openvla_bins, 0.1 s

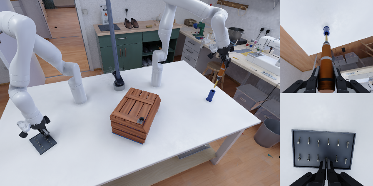R -570 254 886, -3 76 64, -82 -39 42, 1. L 580 -201 991, 44 69 57, 2 -64 76, 31. Camera 807, 3 -77 -64

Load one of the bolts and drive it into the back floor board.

128 128 128 128 128 128 1 128 128 128 128 128 128 3
